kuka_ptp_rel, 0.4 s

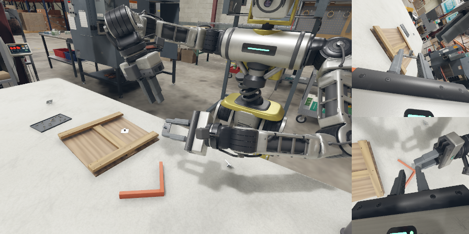R joints 103 39 -97 76 122 -92 -142, 488 -171 271, -20 33 -92, 3 94 33, 24. L joints 46 17 -56 83 108 -37 -18, 493 -119 192, 14 -98 -16, -69 -21 69, 31. Torso joints 396. Base. Camera 861 148 481, -73 -48 -48, -57 82 4

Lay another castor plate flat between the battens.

R: PTP_REL {A1 -0.07, A2 0.10, A3 0.09, A4 0.07, A5 0.06, A6 0.10, A7 -0.13}
L: PTP_REL {A1 -6.97, A2 -2.95, A3 3.60, A4 4.14, A5 -0.79, A6 3.63, A7 -15.88}
L: GRIP(0.0)
